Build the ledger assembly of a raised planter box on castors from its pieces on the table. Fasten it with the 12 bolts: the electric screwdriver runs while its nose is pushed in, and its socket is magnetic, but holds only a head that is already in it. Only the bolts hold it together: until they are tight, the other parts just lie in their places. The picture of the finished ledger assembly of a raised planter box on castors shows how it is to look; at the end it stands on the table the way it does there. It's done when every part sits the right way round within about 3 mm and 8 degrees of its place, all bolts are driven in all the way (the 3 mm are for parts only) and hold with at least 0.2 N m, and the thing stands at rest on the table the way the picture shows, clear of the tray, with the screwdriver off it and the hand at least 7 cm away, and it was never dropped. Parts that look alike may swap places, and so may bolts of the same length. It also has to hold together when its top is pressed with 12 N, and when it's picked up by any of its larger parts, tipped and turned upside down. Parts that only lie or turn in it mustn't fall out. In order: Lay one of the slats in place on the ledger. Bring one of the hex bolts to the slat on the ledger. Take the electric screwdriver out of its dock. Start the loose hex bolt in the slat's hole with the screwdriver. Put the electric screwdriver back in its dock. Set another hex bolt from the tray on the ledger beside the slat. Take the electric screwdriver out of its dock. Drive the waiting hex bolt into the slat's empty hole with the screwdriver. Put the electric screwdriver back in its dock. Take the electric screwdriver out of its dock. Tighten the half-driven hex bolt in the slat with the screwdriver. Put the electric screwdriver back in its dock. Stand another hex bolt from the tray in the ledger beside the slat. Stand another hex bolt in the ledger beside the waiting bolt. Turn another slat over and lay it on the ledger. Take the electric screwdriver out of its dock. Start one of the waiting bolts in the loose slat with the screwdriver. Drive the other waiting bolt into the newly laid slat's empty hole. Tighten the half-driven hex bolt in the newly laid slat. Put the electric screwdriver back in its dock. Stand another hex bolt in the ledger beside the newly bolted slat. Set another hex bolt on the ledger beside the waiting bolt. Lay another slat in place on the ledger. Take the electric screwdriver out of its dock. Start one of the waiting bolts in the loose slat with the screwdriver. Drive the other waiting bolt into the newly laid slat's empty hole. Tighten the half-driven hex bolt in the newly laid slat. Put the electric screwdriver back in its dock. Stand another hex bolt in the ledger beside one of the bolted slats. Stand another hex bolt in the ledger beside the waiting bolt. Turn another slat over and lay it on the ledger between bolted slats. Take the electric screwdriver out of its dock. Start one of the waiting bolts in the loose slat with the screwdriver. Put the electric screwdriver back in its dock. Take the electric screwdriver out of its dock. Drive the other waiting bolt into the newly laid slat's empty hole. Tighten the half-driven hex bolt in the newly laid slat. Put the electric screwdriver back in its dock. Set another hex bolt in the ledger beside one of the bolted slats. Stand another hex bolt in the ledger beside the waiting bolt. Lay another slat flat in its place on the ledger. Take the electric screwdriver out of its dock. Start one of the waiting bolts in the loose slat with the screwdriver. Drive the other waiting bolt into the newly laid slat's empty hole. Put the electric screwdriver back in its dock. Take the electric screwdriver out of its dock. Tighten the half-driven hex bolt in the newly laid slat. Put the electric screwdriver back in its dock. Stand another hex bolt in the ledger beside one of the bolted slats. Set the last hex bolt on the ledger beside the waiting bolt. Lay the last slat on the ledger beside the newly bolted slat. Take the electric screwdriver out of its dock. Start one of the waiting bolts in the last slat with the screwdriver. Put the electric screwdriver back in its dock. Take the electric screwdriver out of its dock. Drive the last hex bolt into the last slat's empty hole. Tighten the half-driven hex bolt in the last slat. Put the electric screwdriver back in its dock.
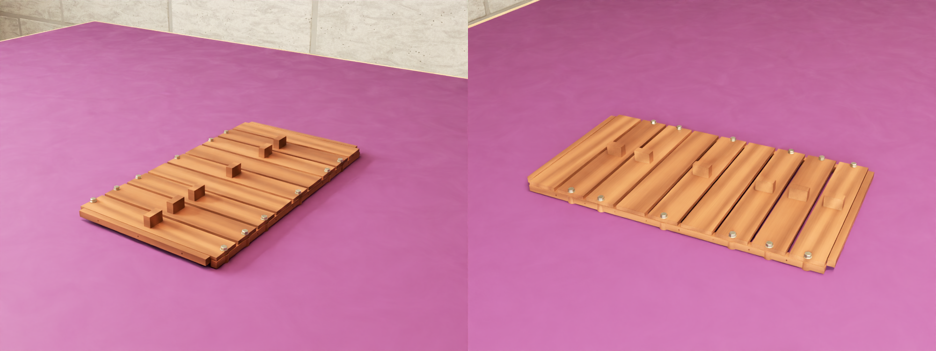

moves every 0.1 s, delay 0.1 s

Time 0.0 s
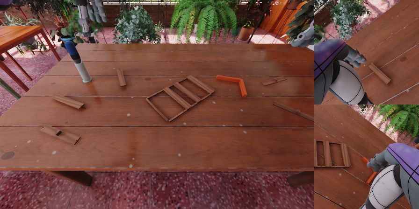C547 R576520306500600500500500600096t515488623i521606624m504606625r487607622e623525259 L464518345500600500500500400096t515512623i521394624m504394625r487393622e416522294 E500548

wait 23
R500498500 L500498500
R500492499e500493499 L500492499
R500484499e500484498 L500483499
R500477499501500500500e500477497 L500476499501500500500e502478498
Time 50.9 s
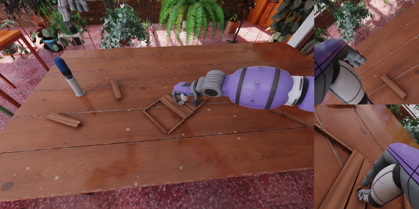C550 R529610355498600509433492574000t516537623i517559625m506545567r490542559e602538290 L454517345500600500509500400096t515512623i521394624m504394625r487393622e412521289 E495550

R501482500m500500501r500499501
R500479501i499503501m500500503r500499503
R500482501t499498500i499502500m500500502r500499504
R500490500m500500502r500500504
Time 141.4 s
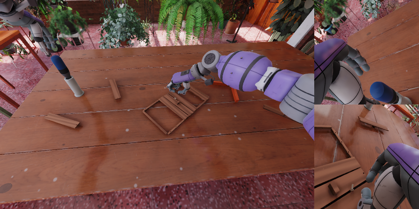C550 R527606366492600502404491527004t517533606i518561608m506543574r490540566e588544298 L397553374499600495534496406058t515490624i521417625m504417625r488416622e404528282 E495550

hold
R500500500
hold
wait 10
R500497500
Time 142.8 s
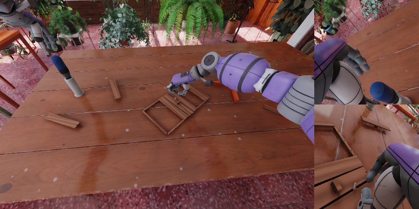C550 R527608366492600502404491525004t517533606i518561608m506543574r490540566e588545298 L397553374499600495534496406058t515490624i521417625m504417625r488416622e404528282 E495550

R500488500500502499500
R501479500500505499500
R501472499499511499500
R501470499499516498500e516475496
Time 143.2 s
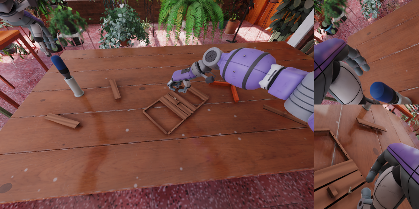C550 R527602366493600502405492530004t517533606i518561608m506543574r490540566e590543298 L397553374499600495534496406058t515490624i521417625m504417625r488416622e404528282 E495550

R500469498499518497500
R500471498498518497500
R500480497498519498500
R501490497498519498500
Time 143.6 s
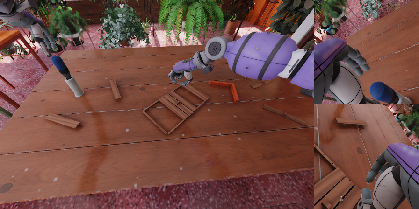C550 R528590365497600502416497554004t517533606i518561608m506543574r490540566e596532297 L397554374499600495534496406058t515490624i521417625m504417625r488416622e404528282 E495550

R501496497499519498500
R501498498499519498500e503488499
R500499498500519499500
R500499498501519500500
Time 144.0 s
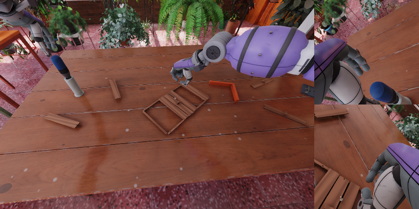C550 R528587364500600501434500575004t517533606i518561608m506543574r490540566e598526295 L397553374499600495534496406058t515490624i521417625m504417625r488416622e404527282 E495550

R500499498502519501500 L500499500
R500501498502519501500
R500504498501519501500
R500508498501519500500
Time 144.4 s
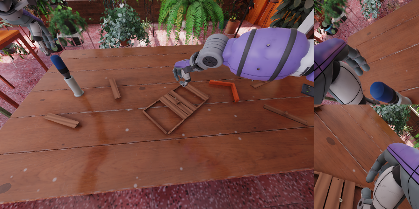C550 R528587363500600503458497591004t517533606i518561608m506543574r490540566e598525295 L397553374499600495534496406058t515490624i521417625m504417625r488416622e404527282 E495550

R500513498501519500500
R500518499502519500500
R501521499502519500500e490511506
R500521499502519500500
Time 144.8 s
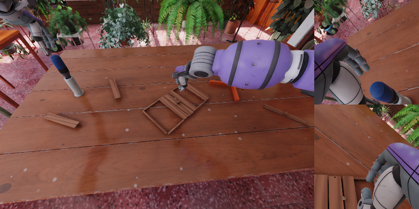C550 R528593362501600505485495599004t517533606i518561608m506543574r490540566e596529297 L397553374499600495534496406058t515490624i521417625m504417625r488416622e404527282 E495550

R500521499501519501500
R500521498501518501500
R500519498502518500500
R501517498502517500500
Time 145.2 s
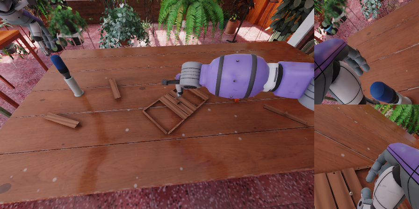C550 R529602362501600507512493599004t517533606i518561608m506543574r490540566e591535299 L397553374499600495534496406058t515490624i521417625m504417625r488416622e404527282 E495550

R500514498501513500500
R500509499501508500500
R501504500500504500500
Re497497501
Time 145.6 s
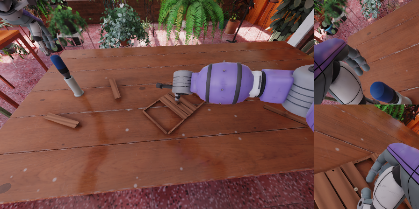C550 R529607361502600508529491595004t517533606i518561608m506543574r490540566e586540301 L397553374499600495534496406058t515490624i521417625m504417625r488416622e404527282 E495550

R500500500500500499500
R499500500
hold
hold
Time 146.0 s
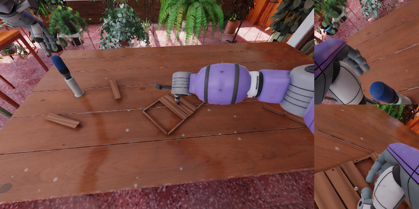C550 R529608361503600508530491595004t517533606i518561608m506543574r490540566e585540301 L397554374499600495534496406058t515490624i521417625m504417625r488416622e404528282 E495550

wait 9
R501501500t500504500i500496500
R503503498t500505500i500495500
R504505497
R502506498i501495500
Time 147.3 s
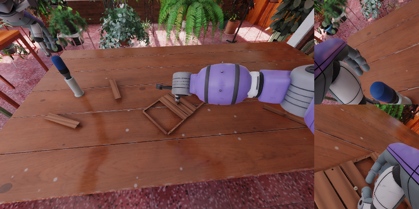C550 R529609361503600508530491595000t517536606i518558608m506543574r490540566e586540301 L397553374499600495534496406058t515490624i521417625m504417625r488416622e404528282 E495550

R500507500i501495500
R499508501t500501500i501495500
R499507500t500502500
R498504500t500504500
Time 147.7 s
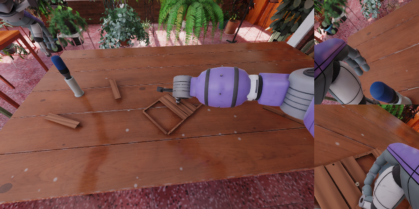C550 R530612361503600508529491595000t517538606i519552608m506543574r490540566e586542300 L397553374499600495534496406058t515490624i521417625m504417625r488416622e404528282 E495550

R496503501t500504500
R495502502t500500499i500498499
R495502501t501502498i501496497m500500498r500500498
R495500501t501504497i501495496m500500497r500500497
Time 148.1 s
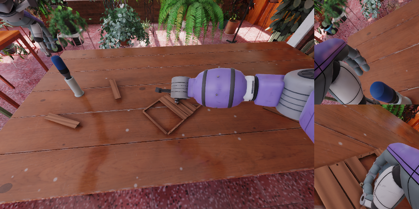C550 R529612361503600508529492595000t517541607i519552608m506544574r490540566e584543301 L397553374499600495534496406058t515490624i521417625m504417625r488416622e404528282 E495550

R496499501i501495497m500500497r500500497
R498496501i500496498m500500497r500500497
R500494501m500500497r500500497
R502491500m500500497r500500497
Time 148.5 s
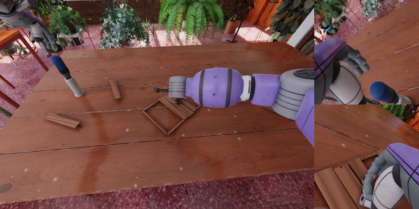C550 R527612362503600508529492595000t517541606i520550607m506544571r490540563e583543302 L397553374499600495534496406058t515490624i521417625m504417625r488416622e404528282 E495550

R504490499t501504498i501497498
R508491497t501500499i500501499m500500501r500500501
R509495497t500495500i499507500m500499504r500500504
R506498498t500492501i498511501m500498504r500500506
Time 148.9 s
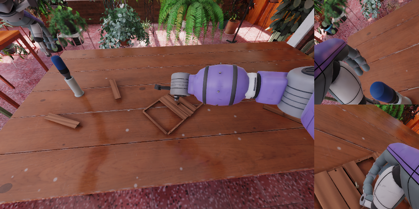C550 R529608361503600508529491595000t517541606i520550607m506544568r490540560e585541301 L397553374499600495534496406058t515490624i521417625m504417625r488416622e404528282 E495550

Rt500493501m500499503
Rm500500502
hold
Rm500501501
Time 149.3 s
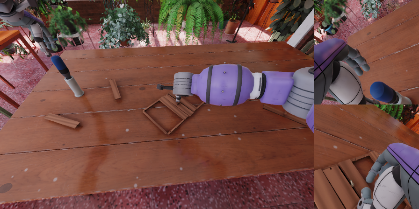C550 R530608361503600508529491595004t518533607i518561608m506542573r490540566e587541300 L397553374499600495534496406058t515490624i521417625m504417625r488416622e404528282 E495550

Rm500501501
Rm500501501
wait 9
R500499501
R500493504500501500500e499493503
R498488510500503500500
R495492523500508500500
